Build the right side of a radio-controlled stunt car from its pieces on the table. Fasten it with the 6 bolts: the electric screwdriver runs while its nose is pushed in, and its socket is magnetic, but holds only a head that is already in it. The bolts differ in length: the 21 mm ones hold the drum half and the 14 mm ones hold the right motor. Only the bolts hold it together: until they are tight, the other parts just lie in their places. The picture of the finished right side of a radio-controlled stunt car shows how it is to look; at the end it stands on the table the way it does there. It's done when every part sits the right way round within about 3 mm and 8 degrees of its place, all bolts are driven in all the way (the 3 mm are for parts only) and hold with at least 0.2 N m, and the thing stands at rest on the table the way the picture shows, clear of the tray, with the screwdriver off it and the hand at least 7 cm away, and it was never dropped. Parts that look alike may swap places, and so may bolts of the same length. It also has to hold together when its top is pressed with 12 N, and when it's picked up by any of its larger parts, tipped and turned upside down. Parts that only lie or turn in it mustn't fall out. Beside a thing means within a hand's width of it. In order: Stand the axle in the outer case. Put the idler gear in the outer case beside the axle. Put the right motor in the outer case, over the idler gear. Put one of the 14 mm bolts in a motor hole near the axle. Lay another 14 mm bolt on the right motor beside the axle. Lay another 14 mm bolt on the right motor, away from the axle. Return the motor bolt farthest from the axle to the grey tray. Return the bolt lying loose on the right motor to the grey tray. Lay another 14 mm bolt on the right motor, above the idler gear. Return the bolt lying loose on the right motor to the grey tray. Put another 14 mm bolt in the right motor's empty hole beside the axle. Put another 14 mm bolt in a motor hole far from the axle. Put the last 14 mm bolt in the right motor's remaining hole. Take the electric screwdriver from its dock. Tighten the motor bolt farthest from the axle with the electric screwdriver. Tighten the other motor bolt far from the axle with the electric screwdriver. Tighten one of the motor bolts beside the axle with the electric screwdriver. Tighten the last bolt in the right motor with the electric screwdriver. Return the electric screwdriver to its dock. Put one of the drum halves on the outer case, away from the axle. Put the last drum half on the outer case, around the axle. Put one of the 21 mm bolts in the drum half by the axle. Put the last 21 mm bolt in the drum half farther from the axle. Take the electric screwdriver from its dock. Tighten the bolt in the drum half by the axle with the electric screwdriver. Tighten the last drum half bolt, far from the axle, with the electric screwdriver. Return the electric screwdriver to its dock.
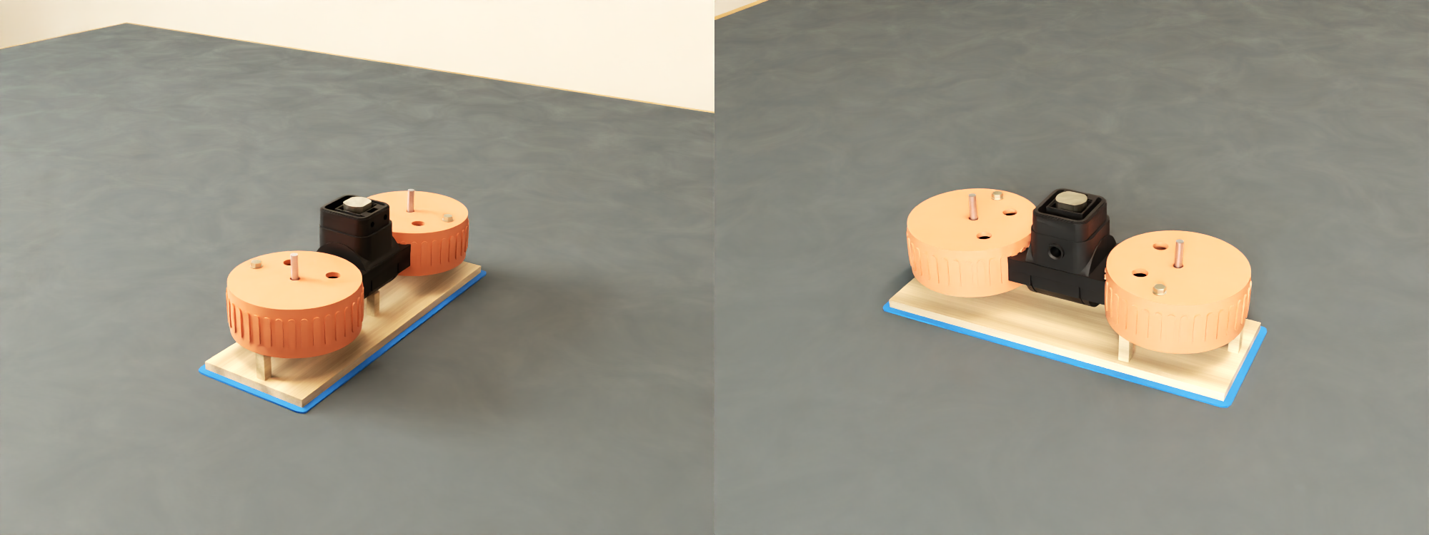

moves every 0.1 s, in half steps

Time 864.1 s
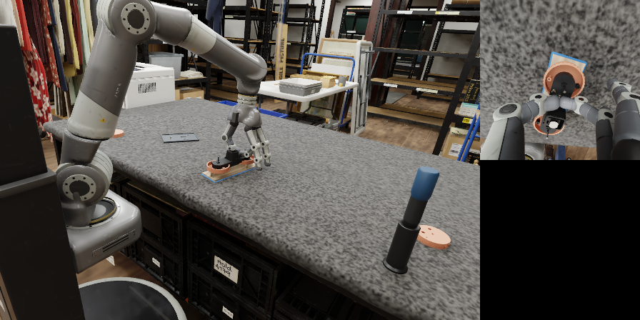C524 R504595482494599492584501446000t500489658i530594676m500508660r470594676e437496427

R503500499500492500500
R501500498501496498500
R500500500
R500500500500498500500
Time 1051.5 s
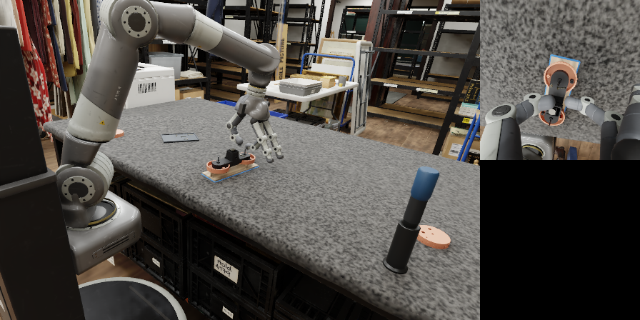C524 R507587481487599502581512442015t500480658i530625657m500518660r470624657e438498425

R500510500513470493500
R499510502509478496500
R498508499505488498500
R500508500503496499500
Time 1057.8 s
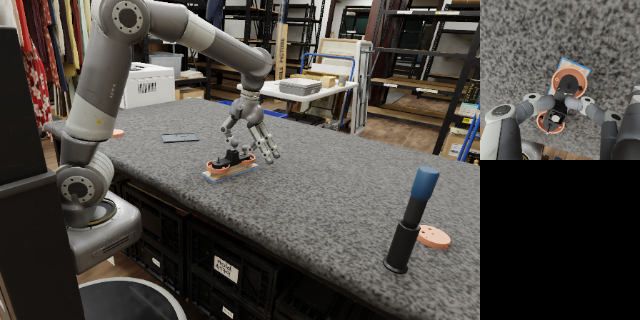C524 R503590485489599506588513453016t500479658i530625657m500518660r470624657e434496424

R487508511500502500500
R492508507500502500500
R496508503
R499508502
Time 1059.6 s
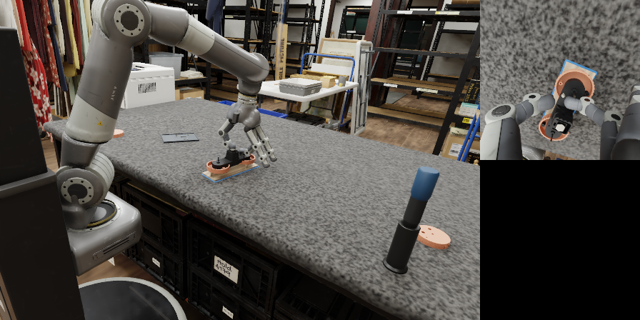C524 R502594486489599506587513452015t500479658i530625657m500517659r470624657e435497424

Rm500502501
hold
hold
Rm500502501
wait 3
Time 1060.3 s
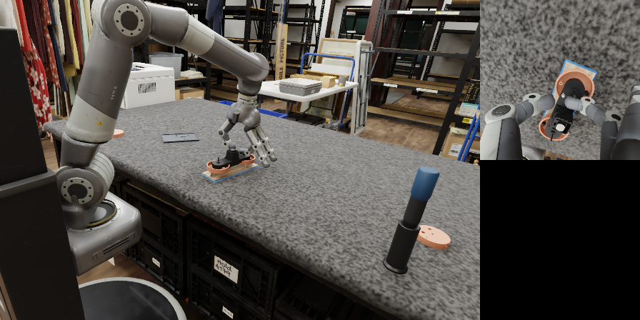C524 R501594486489599506587513452016t500479658i530625657m500518660r470624657e435497424

R498500499
hold
R499500497
Rm500501501
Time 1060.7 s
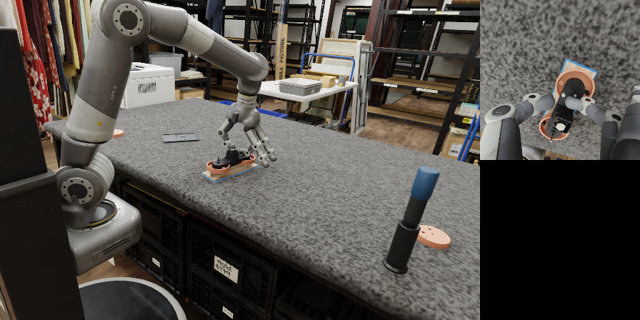C524 R501594486489599506587513452016t500479658i530625657m500519660r470624657e434497424

R499502497
R499502497
R497502496
R497502496m500502502
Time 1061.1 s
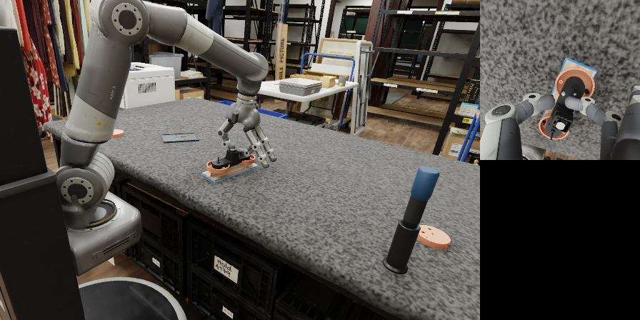C524 R501594485489599506587513452016t500479658i530625657m500519660r470624657e434497424

hold
R499502497
R497502496
R497502496
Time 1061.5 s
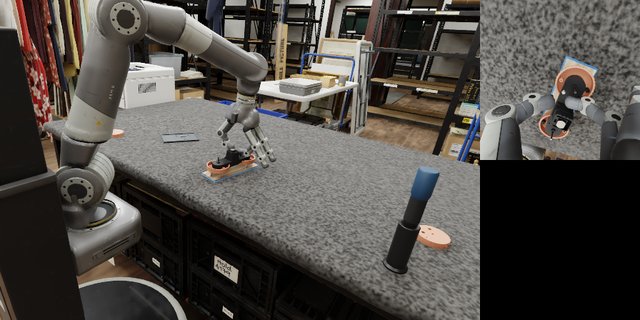C524 R500594485489599506587513452016t500479658i530625657m500519660r470624657e433497423

R499502497
R499502497
R499502497
hold
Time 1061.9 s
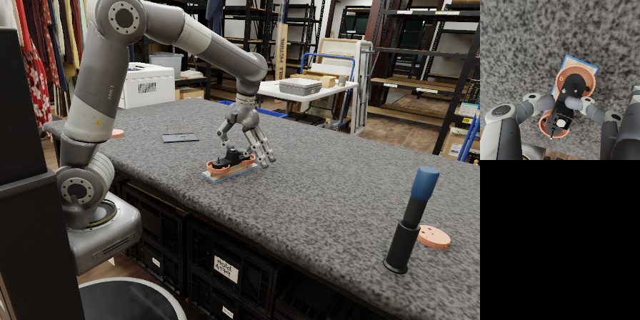C524 R500594484489599506587513452016t500479658i530625657m500519660r470624657e433496423

hold
hold
hold
Rm500502501
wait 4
R500500500
R500498500
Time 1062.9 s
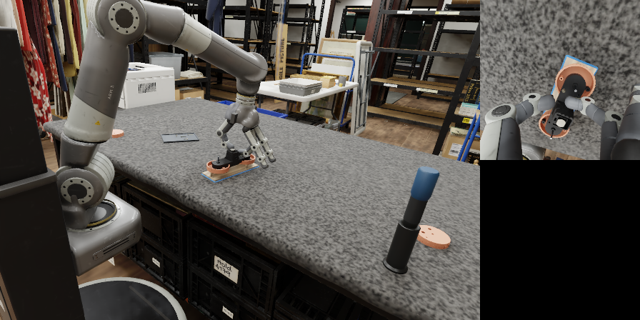C524 R500594484489599506587513452016t500479658i530625657m500519660r470624657e433496423

R500494500
R503492499
R505490498500498500500m500499500
R509490496500494500500m500499499
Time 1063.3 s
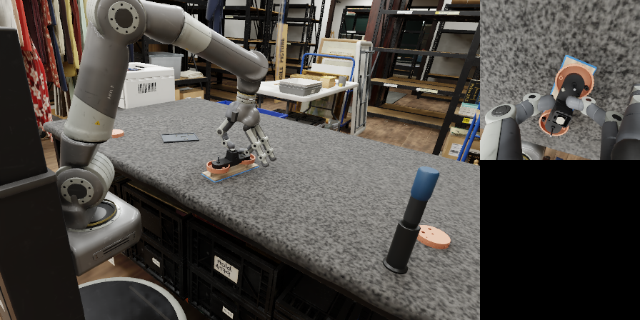C524 R501592484489599506587513453017t500479658i530625657m500520661r470624657e433496423

R516492493500490500500
R521494491500488500500m500499499
R521496491500490500500
R517498493500492500500
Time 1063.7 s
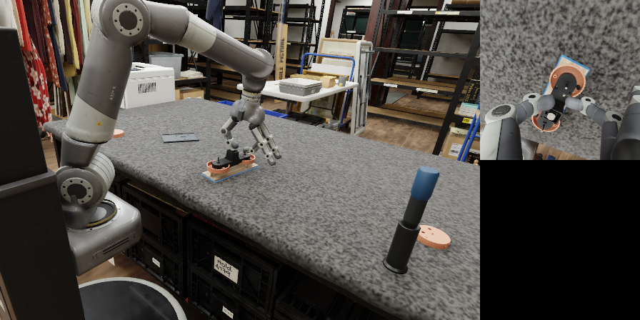C524 R505591482489599505591513460016t500479658i530625657m500519660r470624657e435497423

R511500497500494500500
R505500498500496500500
hold
hold
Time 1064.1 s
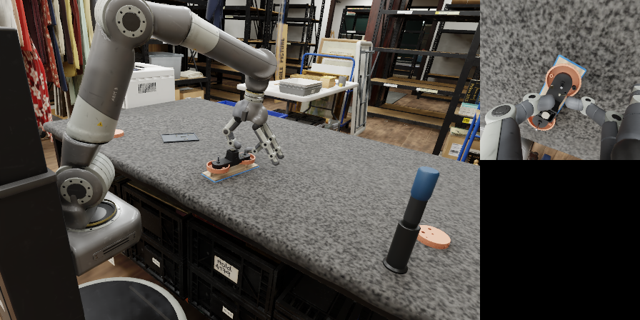C524 R506591481488599505592513463016t500479658i530625657m500519660r470624657e436498423

hold
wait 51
R500500500500502500500
R501504498500506500500
R502510496500512500500
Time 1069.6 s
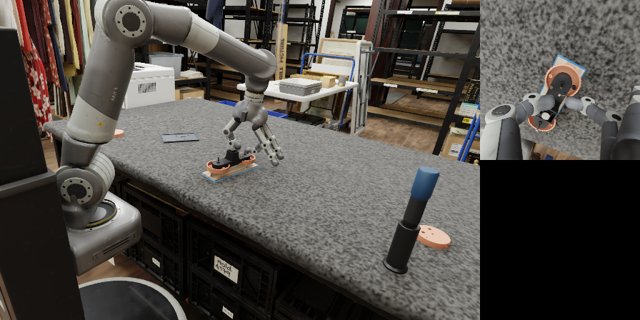C524 R506591481488599505591513460016t500479658i530625657m500519660r470624657e436498423

R503514495500516500500
R503516495500514500500
R501514498500508500500
R500510500500504500500
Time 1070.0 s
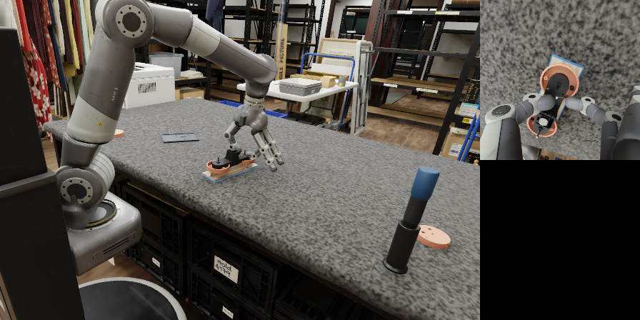C524 R507594481489599506587513452016t500479658i530625657m500519660r470624657e437498423

R500506500
R501504498
hold
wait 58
R500502500
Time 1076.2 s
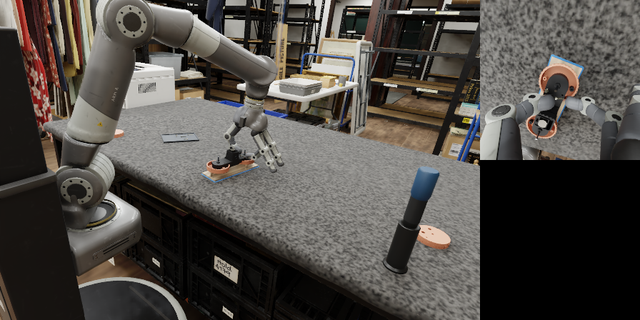C524 R507595480489599506587513452016t500479658i530625657m500519660r470624657e437498423

hold
R500502500
hold
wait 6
Rt500505500m500495500
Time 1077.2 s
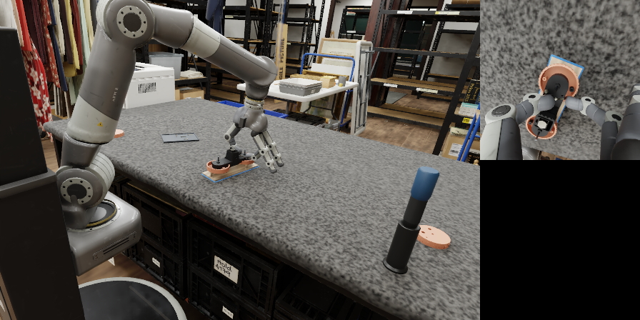C524 R507596480489599506587513452016t500479658i530625657m500519660r470624657e437498423

hold
Rm500495500
Rt500504500m500495500
Rt500500499i500499501m500497498r500499501
Rt500501498i500494505m500495497r500493506
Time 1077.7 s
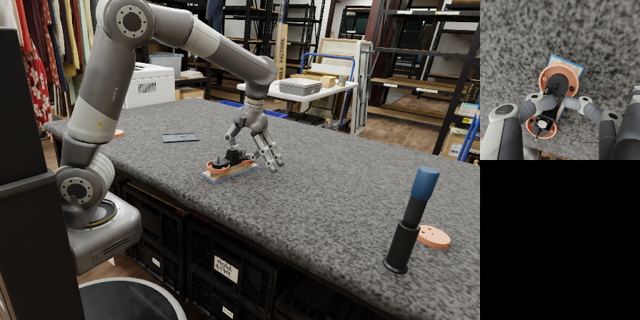C524 R507595480489599506587513452009t500483659i530625657m500515661r470624657e437498423

Ri500493506
Rt500503498i500492506m500494497r500492506
Ri500492506r500492506
Ri500492506r500492506
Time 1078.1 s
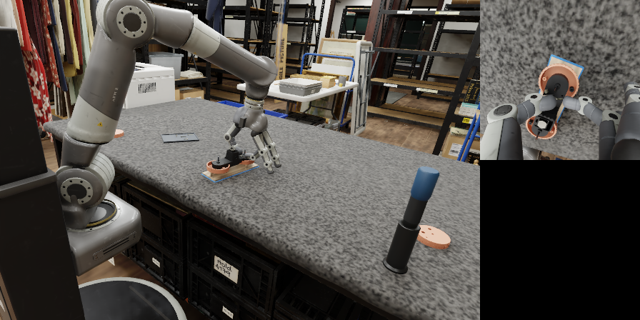C524 R507596480489599506587513452009t500482658i530615664m500515660r470615665e437498423

Ri500492505r500492505
Ri500493505r500494504
Ri500494503r500495503
Ri500495503r500495503
